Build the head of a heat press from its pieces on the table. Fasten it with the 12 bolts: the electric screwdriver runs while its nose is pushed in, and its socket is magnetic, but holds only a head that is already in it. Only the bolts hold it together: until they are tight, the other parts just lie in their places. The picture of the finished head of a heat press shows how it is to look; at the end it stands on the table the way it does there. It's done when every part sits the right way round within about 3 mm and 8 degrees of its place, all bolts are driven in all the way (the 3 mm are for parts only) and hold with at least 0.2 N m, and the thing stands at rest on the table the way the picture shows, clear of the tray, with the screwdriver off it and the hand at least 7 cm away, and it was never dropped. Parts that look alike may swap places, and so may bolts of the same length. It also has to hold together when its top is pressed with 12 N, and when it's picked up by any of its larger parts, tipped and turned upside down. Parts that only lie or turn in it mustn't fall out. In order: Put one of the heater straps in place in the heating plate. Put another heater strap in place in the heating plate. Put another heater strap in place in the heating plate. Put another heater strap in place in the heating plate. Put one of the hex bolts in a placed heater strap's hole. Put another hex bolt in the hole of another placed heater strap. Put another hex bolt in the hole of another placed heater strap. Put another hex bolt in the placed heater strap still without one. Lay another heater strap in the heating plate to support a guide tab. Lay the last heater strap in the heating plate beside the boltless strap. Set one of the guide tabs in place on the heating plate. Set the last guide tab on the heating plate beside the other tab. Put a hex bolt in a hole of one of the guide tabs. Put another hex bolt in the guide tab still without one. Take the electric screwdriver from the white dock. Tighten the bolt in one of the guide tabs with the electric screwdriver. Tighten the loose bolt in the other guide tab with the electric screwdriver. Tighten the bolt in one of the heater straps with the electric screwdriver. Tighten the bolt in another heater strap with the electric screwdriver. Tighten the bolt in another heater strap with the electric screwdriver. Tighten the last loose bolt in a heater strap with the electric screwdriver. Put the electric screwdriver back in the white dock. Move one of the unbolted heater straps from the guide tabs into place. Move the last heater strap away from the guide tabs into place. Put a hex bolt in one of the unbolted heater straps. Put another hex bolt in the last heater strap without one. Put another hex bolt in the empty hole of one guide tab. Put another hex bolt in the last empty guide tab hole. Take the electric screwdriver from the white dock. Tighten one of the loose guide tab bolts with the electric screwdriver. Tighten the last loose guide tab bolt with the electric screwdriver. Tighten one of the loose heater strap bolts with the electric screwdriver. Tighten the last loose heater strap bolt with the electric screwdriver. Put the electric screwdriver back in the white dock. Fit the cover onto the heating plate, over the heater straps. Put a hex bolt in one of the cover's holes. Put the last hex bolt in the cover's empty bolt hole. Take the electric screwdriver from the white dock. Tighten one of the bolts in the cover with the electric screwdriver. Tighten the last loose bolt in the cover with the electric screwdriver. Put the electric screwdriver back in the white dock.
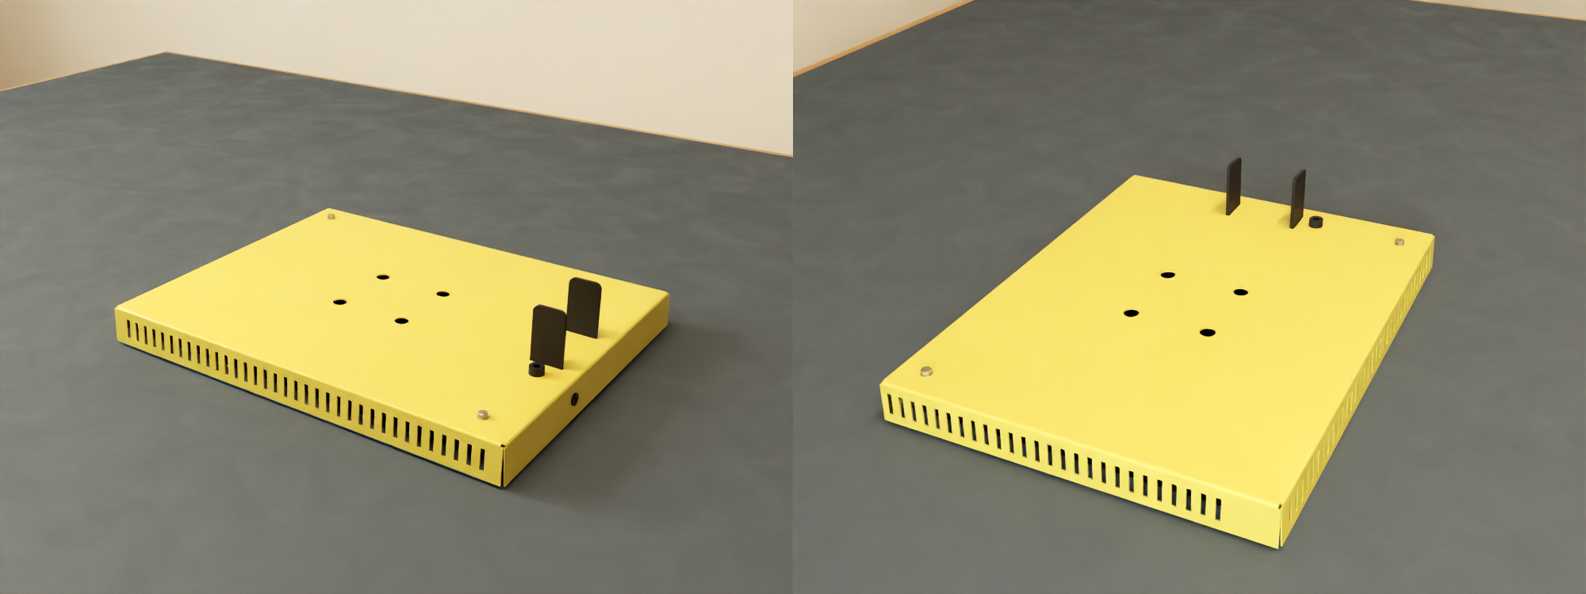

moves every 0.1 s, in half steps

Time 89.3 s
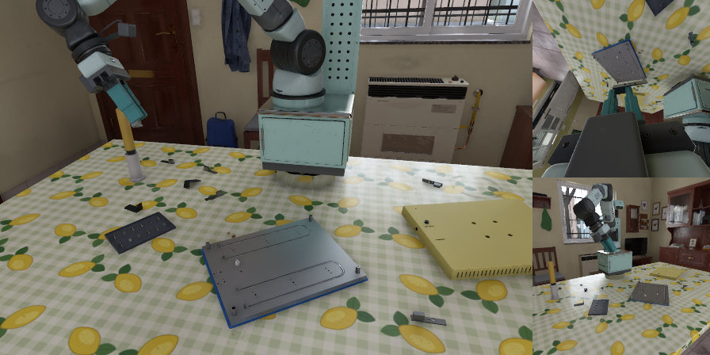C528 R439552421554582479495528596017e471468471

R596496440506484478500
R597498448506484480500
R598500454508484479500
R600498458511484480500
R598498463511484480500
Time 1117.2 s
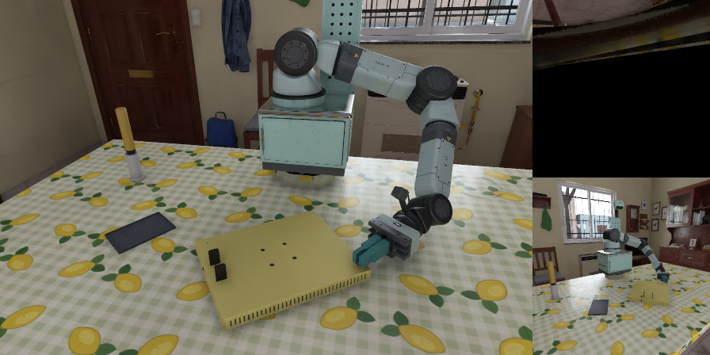C528 R544618389418511443557500418006e608558482

R500502500
hold
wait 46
R500502500500500500522
hold
R500500500
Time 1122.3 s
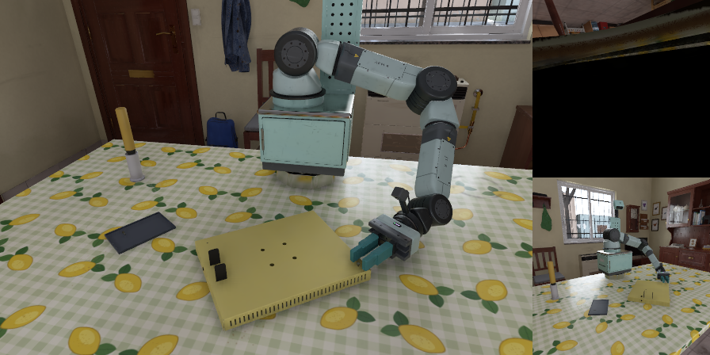C528 R544618389418510443557500418027e608559482

hold
hold
hold
hold
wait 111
R500498500
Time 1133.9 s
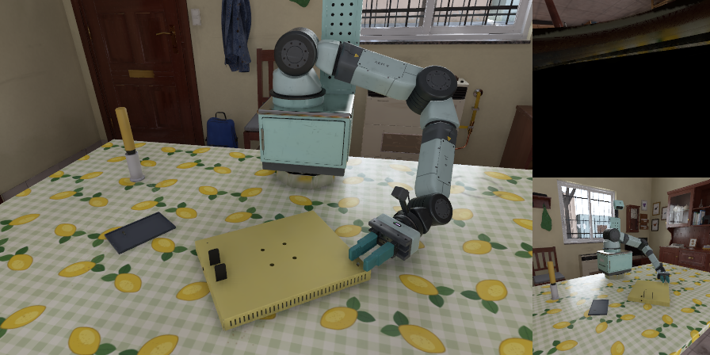C528 R544618389418510443557500418028e608558482

R500494500
R500490500
R497486499
R488478497501504497500
R473472494504506494503
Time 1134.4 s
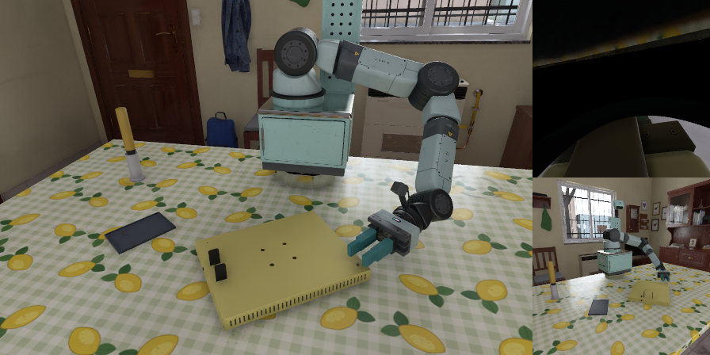C528 R543615389418511444556500417028e609556482

R450468487506512489500
R431466482508518483500
R413464482508522479500
R405466483509524476495
R398472488508526474500
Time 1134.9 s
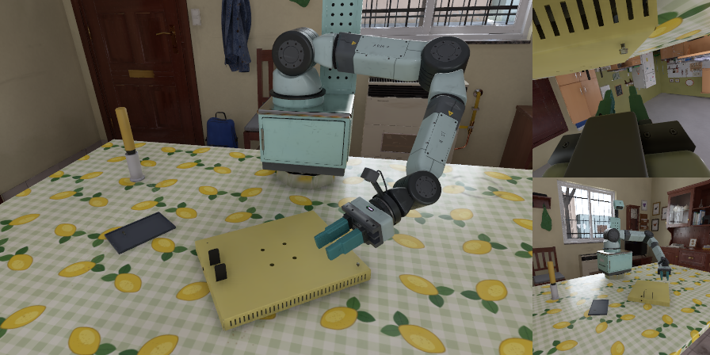C528 R525606385413527458543498410028e605539466

R397476491508526474500
R399484494507526475500
R398488497506526473500
R394492503504526474500e413434418
R396494507504526474500
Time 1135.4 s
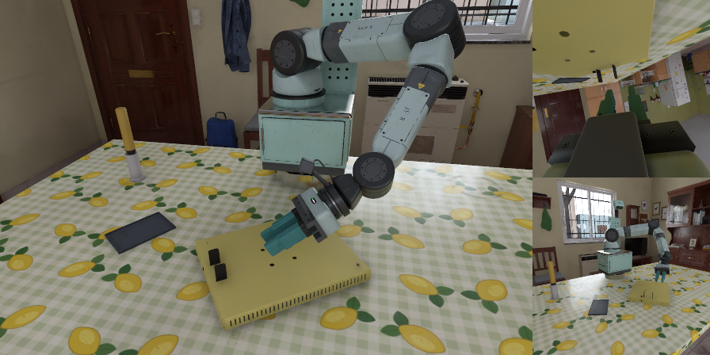C528 R496602384416551483518496402026e587519443

R396498511502526475500
R397500515501526473500
R396502522501528473500
R398502527499528472500
R397504535497528473500
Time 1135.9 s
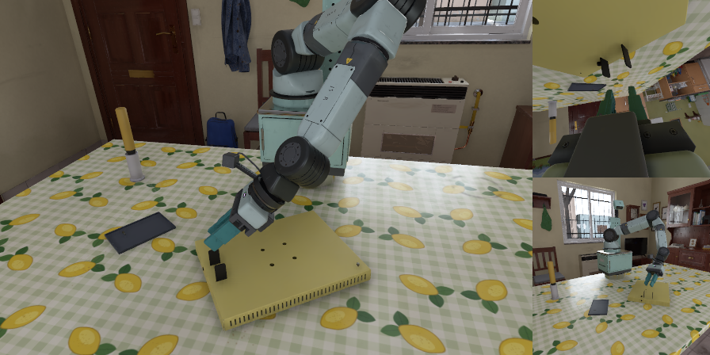C528 R472602389426568501495495400026e557504428

R401506539497526473500
R401508544497526473500e363460486
R402510546495528474500
R405510548495528474500
R403508552493528475500
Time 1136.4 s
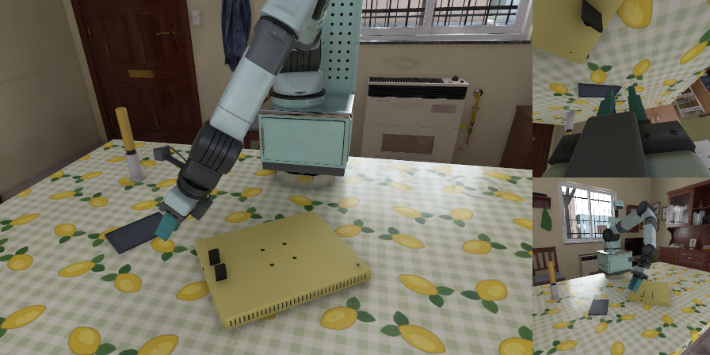C528 R444604401448584514467496406026e521494425

R406512555491526475500
R410518559491528475500
R414524567491528475500
R414530573489528474500
R419536575487528475500
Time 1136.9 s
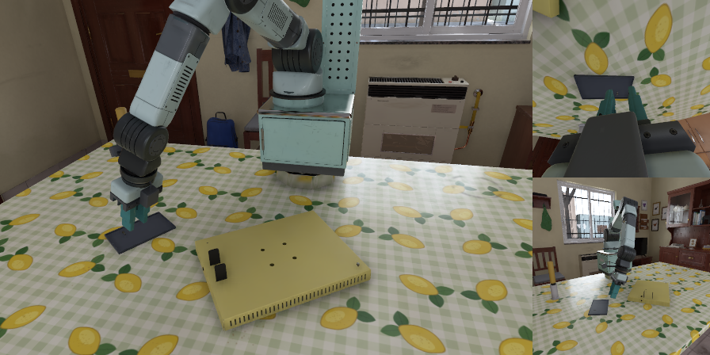C528 R424609415469594517447497415026e486491436

R417540578488528477500
R428540569489524481500
R439538560488520483500
R460534542491516489500
R475532528495510493500
